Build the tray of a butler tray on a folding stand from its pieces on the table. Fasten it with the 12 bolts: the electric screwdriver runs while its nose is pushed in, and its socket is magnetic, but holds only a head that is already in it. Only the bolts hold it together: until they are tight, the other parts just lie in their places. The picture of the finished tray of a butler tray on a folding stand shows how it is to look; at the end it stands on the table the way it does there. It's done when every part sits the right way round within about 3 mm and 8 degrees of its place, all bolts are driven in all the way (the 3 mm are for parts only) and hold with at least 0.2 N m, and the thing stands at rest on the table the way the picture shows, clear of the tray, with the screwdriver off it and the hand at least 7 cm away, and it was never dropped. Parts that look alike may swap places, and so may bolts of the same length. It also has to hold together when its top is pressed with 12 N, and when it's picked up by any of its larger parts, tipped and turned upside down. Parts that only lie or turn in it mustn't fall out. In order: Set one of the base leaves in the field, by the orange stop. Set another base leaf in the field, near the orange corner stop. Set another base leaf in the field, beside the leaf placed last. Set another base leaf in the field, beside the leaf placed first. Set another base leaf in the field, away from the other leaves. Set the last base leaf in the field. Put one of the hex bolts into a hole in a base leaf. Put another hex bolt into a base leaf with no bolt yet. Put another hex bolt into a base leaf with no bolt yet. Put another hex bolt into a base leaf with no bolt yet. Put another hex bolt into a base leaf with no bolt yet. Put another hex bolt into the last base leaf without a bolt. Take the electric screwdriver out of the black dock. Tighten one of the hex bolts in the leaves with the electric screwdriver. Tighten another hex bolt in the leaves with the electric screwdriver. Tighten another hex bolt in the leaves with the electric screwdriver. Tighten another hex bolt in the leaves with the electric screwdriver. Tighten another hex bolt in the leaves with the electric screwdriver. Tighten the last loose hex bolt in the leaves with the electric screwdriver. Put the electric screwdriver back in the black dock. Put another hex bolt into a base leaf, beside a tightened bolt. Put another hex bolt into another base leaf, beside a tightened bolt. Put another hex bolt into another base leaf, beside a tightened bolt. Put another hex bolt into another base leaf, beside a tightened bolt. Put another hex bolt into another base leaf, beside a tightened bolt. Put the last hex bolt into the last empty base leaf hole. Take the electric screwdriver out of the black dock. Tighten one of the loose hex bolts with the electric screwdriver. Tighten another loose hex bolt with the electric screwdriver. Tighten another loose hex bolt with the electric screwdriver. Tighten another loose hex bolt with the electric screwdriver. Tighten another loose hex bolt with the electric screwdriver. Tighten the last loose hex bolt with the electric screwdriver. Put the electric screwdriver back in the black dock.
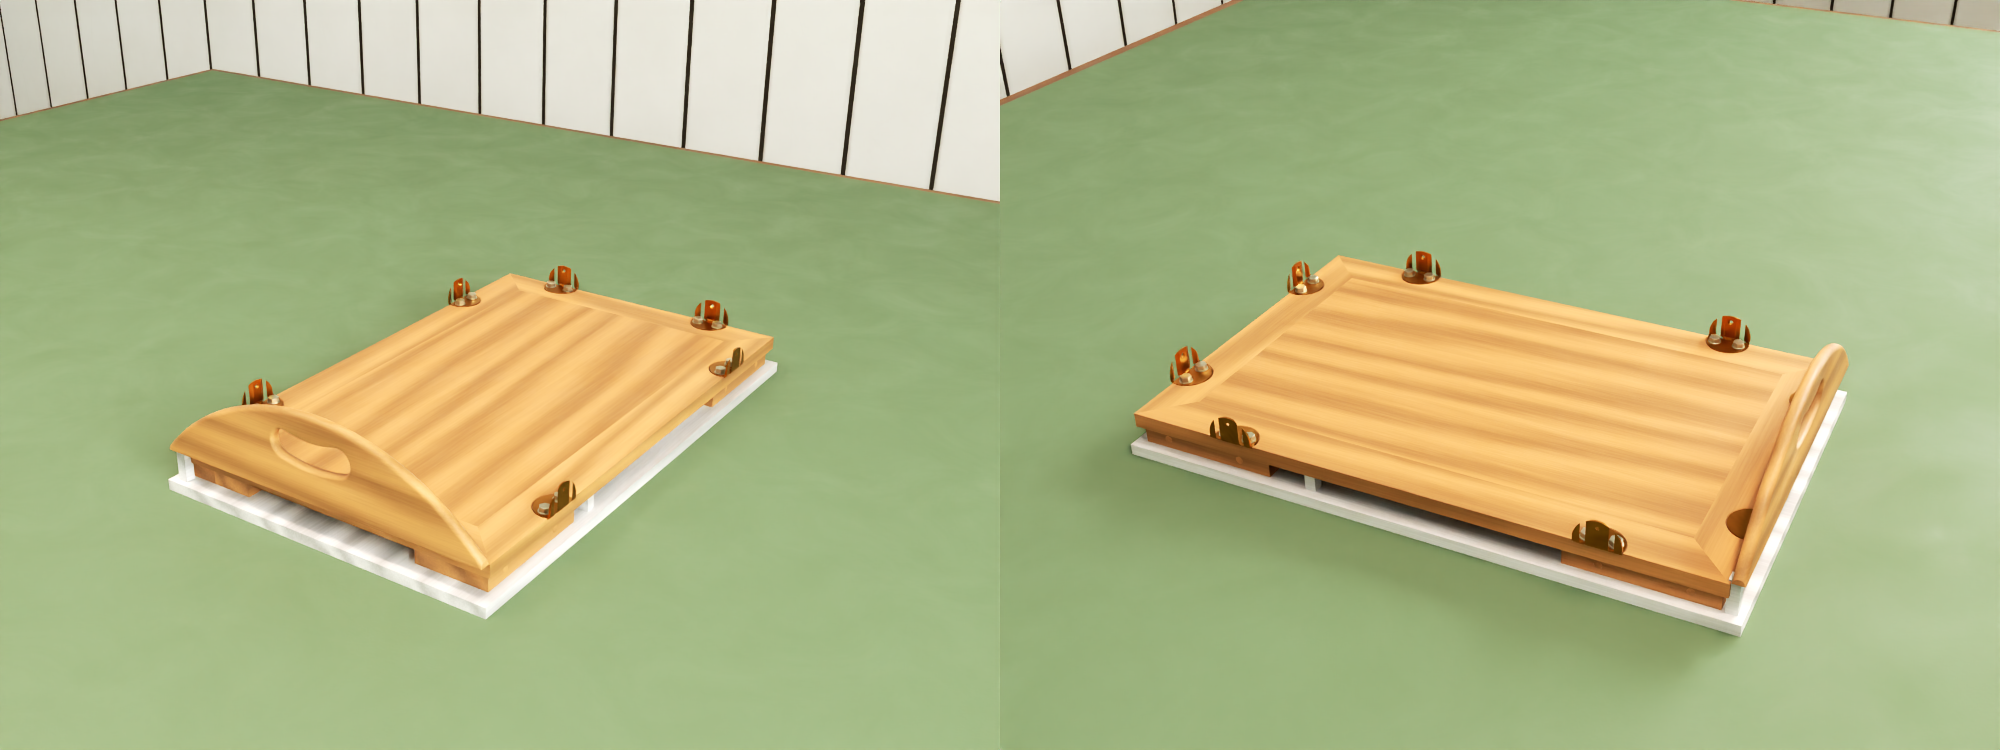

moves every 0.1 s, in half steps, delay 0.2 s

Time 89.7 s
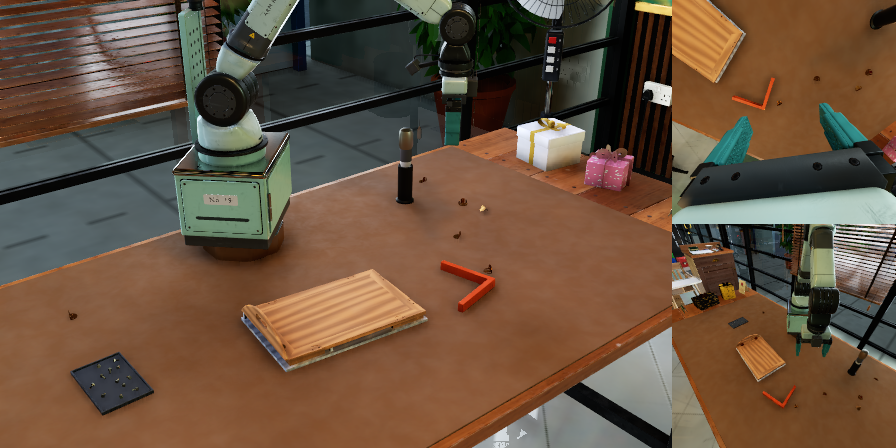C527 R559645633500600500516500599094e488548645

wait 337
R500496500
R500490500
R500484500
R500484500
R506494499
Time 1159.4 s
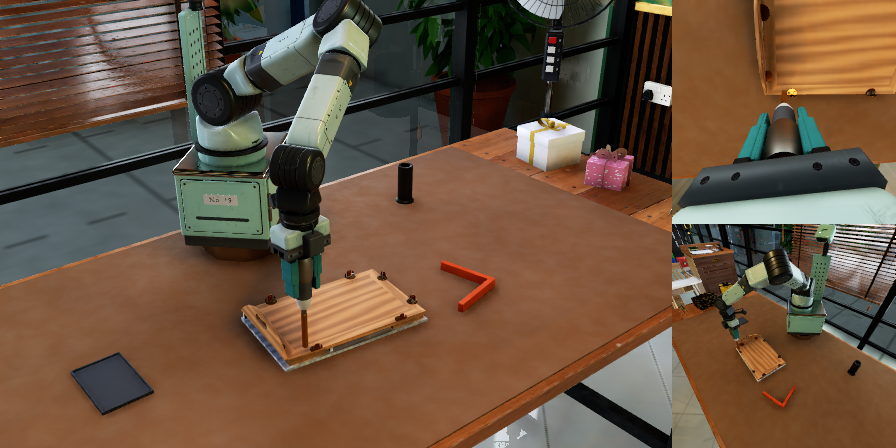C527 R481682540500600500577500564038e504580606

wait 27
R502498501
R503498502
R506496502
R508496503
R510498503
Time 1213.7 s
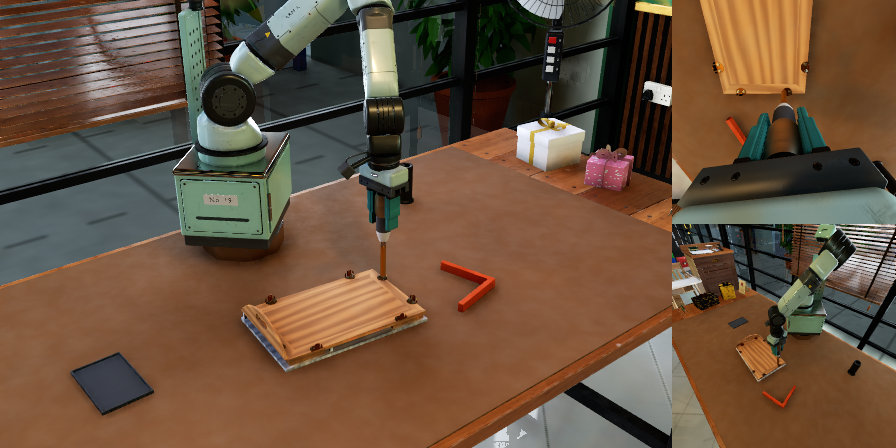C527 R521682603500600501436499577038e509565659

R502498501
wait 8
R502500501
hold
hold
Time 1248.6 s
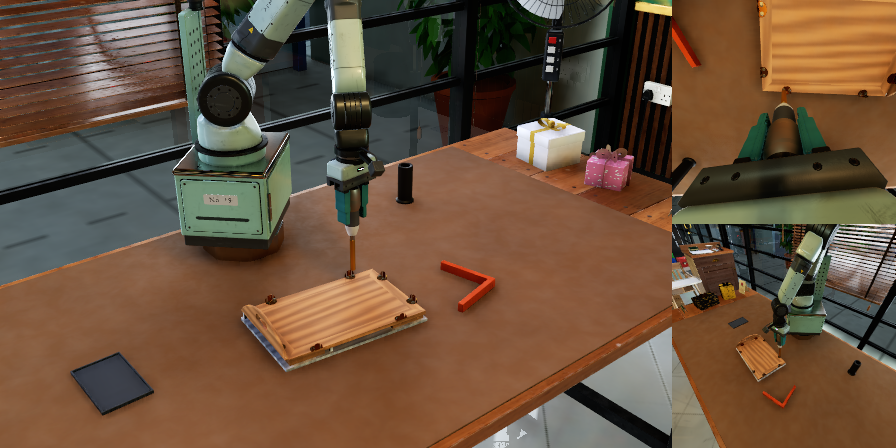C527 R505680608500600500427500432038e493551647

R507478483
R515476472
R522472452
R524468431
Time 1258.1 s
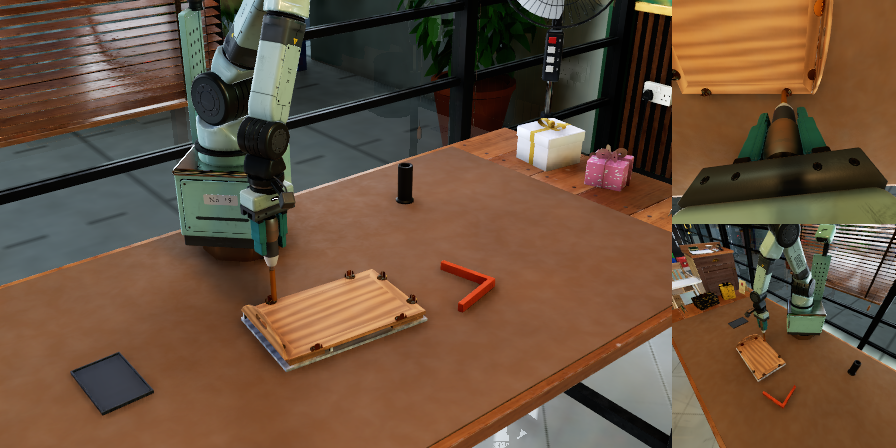C527 R464684583499600502423501436038e479552615

hold
hold
hold
hold
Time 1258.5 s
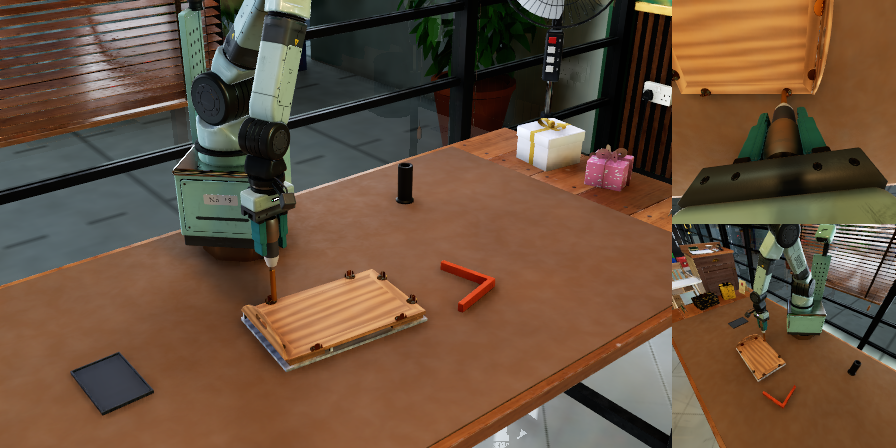C527 R464684583499600502423501436038e479552615

hold
R500504500
hold
R500506500
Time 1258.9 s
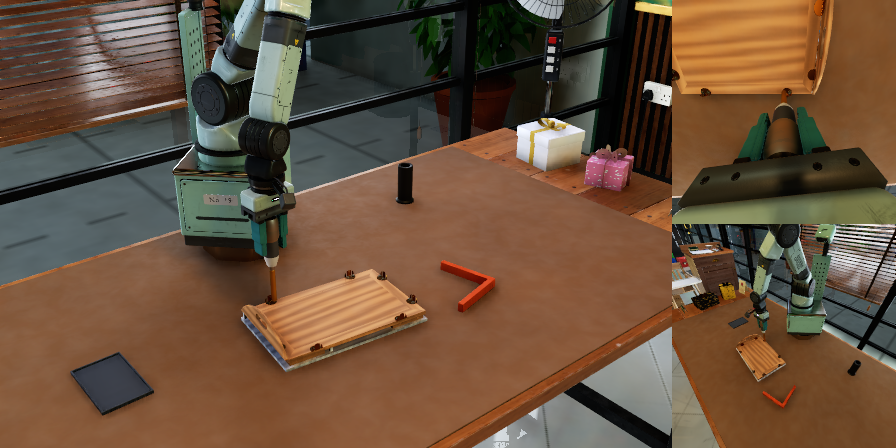C527 R464684583499600502424501436038e479552615

hold
hold
hold
hold
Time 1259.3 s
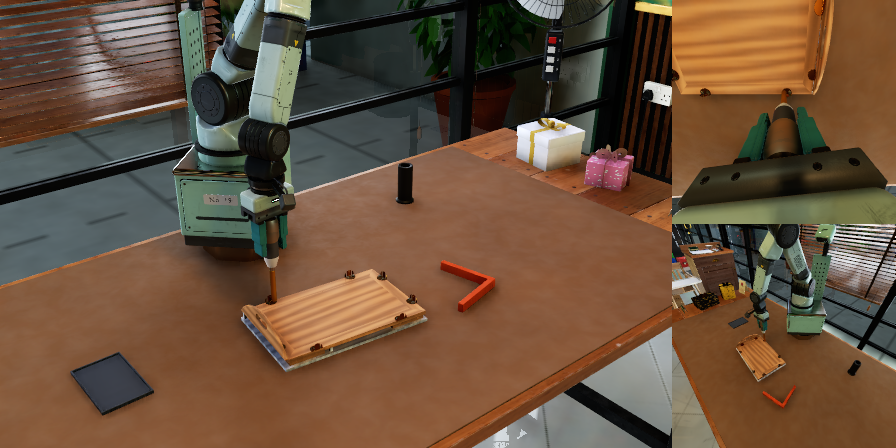C527 R464684583499600502424501436038e479552614

hold
hold
hold
hold
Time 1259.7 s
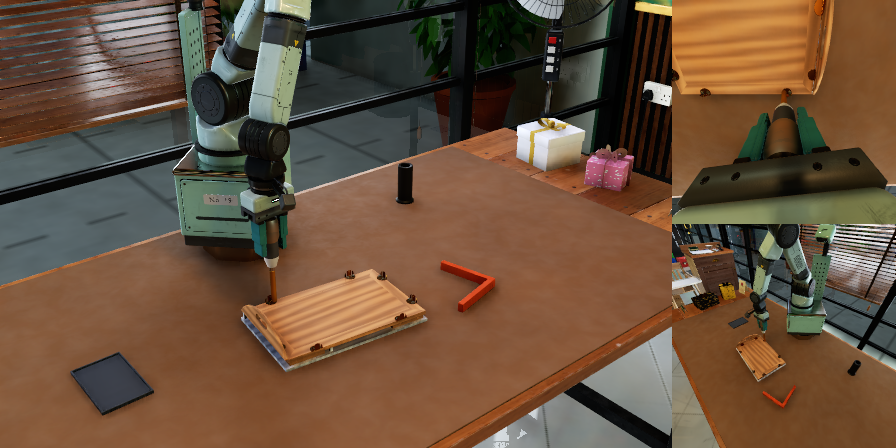C527 R464685583499600502424501436038e479552614

R499506502
hold
hold
R502502501
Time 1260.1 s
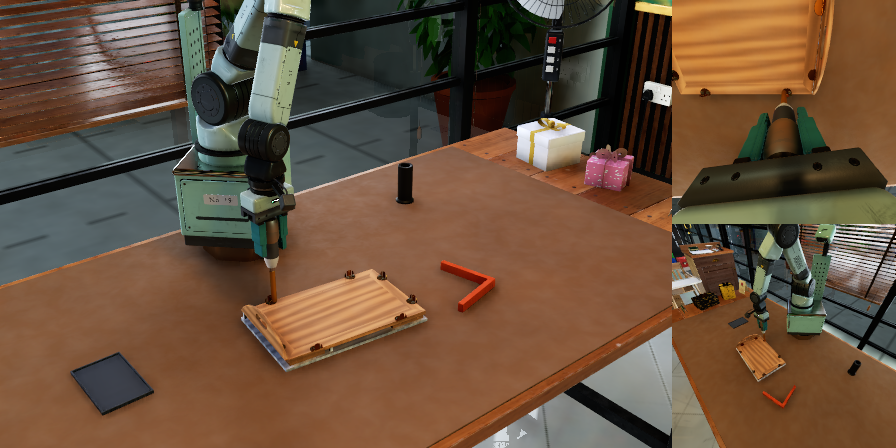C527 R464685583499600502423501436038e479552614

R502504501
hold
hold
hold
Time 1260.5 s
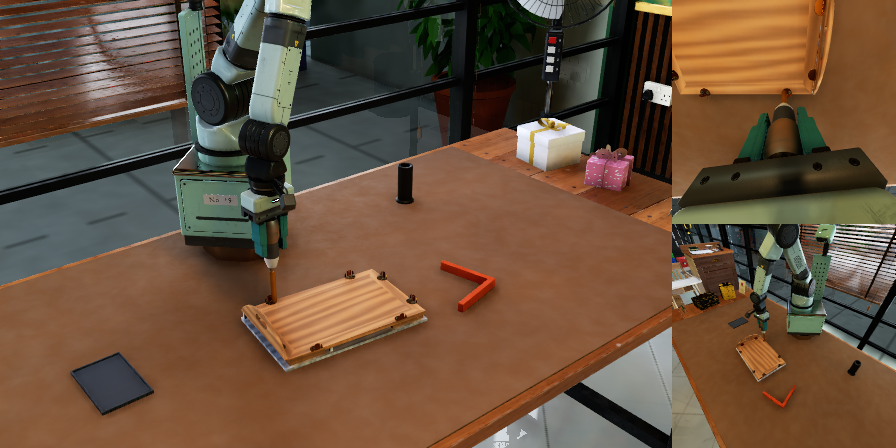C527 R464685583499600502424500435038e479552614

hold
hold
Re508506496
hold
hold
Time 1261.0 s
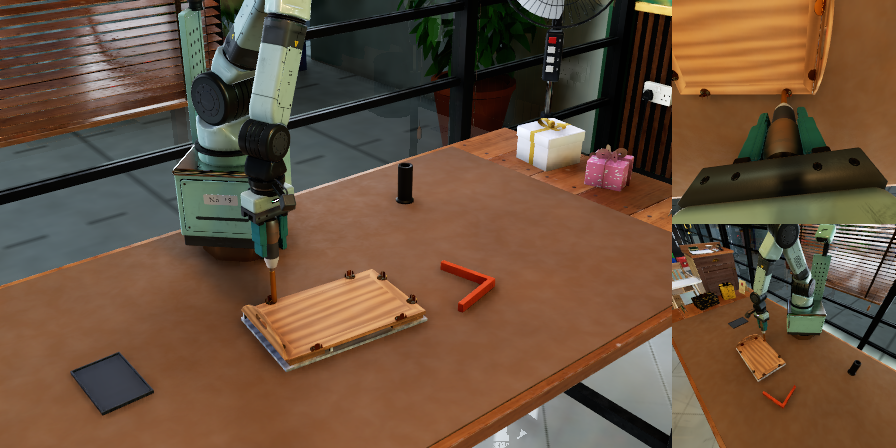C527 R464685583499600502423501436038e479552614

hold
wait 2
R500502500500496500500
R499500502500492500500
R499488502500490500500
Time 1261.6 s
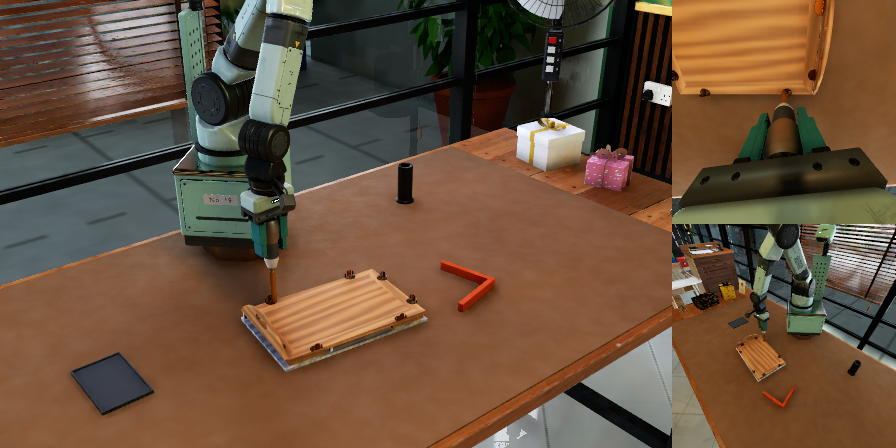C527 R464685583499600502424501435038e480553614

R500474500
R500472500
R500482500
hold
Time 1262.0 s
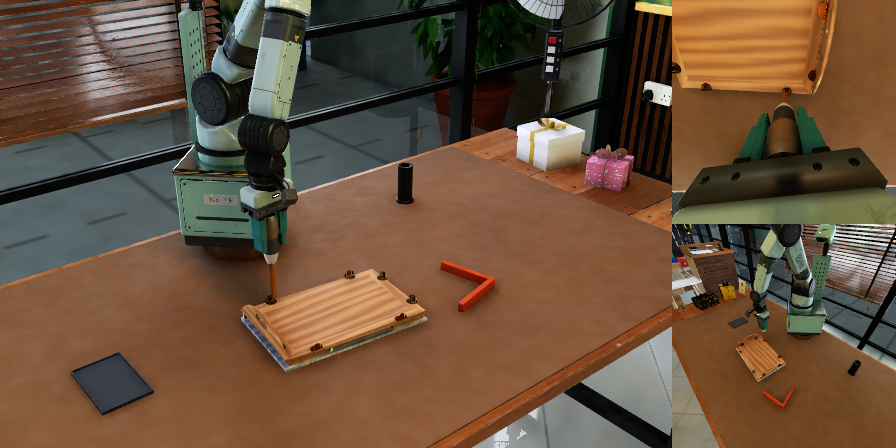C527 R464681583499600502427501432038e479551617

R500498500
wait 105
R501494498
R502488497
R503482495
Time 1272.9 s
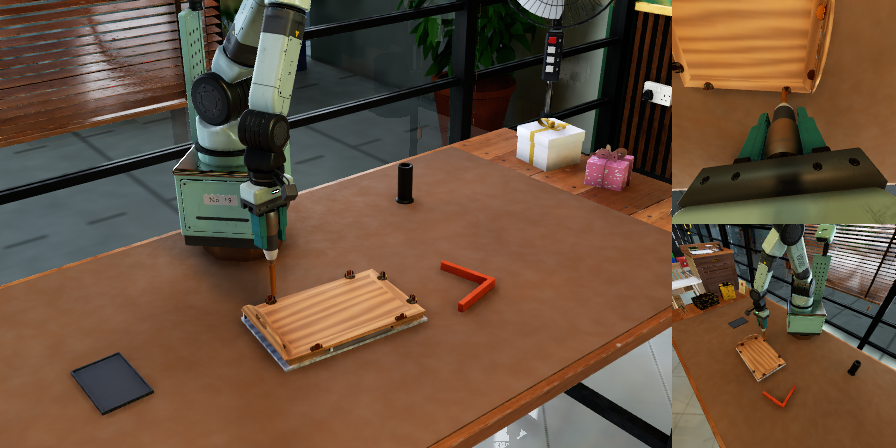C527 R464680584499600502427501432038e479550619

R509480494
R525478489
R547480479
R574486469
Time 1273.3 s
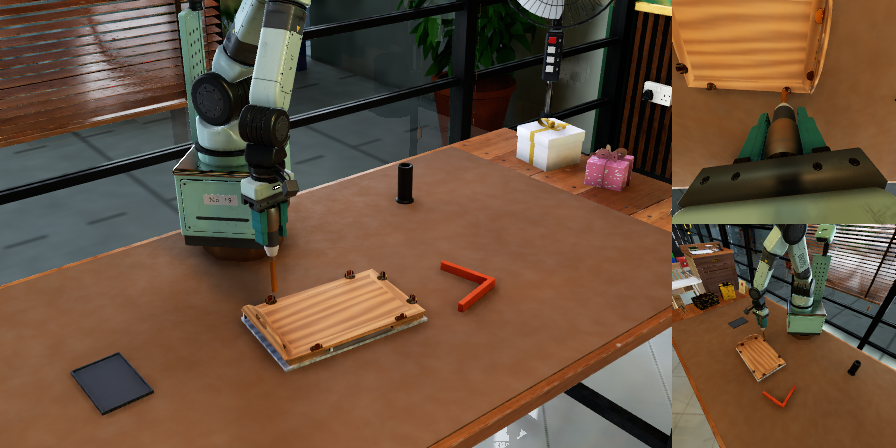C527 R466677582499600502427501432038e480549623

R591488469500502500500
R603486483
R607484505498502499500
R601482530498504499500
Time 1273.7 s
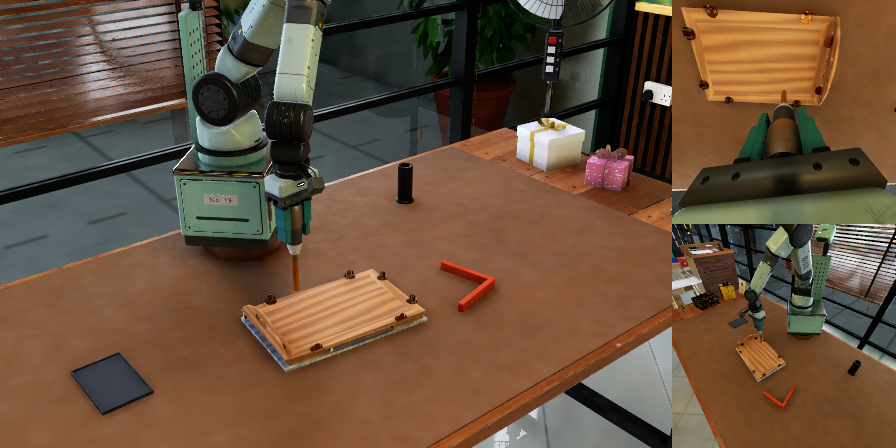C527 R479674577499600502427501432038e487551626

R596482549
R591484565500504500500
R583486574
R577484582500504500500
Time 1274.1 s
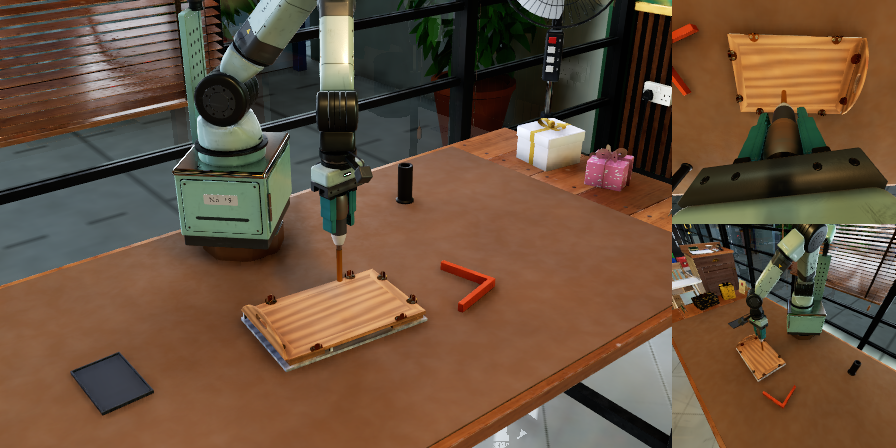C527 R503670584499600501425500434038e495553641

R568480583501504498500
R564480585501504498500
R556482587500506500500
R552484596500506500500
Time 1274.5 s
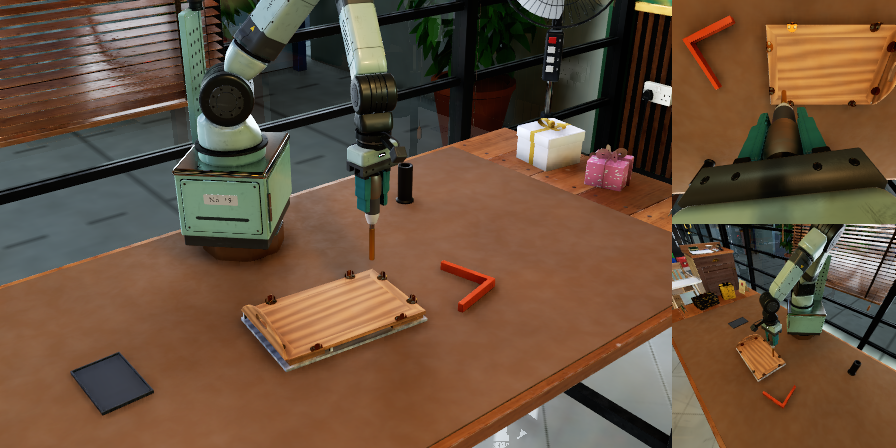C527 R518667601499600502423500436038e494552656

R544484600500504500500
R539484604500504500500
R533484605500506500500
R528484606
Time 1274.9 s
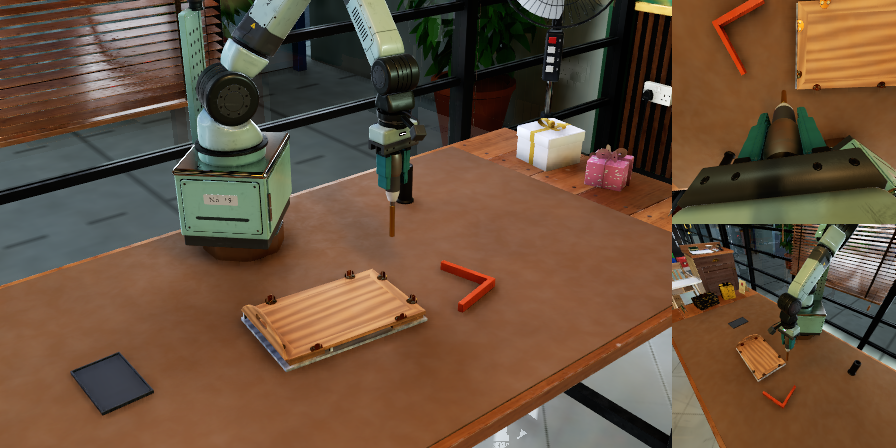C527 R529664621499600501421500439038e490551670

R523482609501504498500
R513482610501506498500
R505484610500506500500
R497486611500504500500
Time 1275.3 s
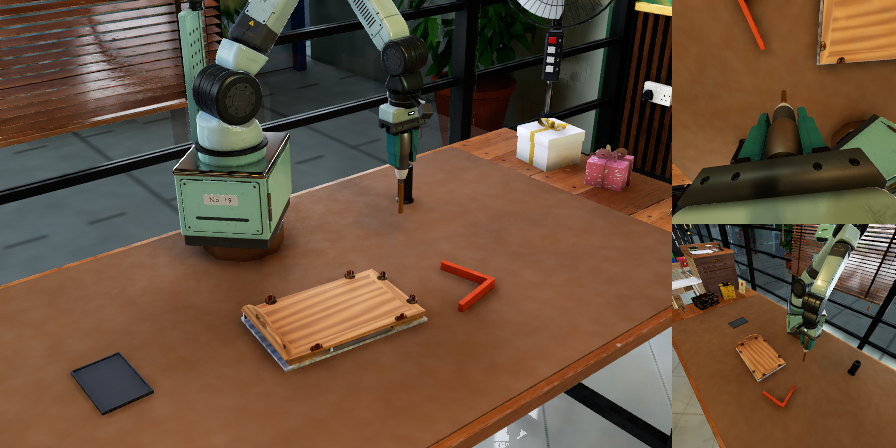C527 R534661641499600501419500441038e485550679

R493486610500504500500
R491484612500504500500
R496486613500504500500
R504488611500504500500
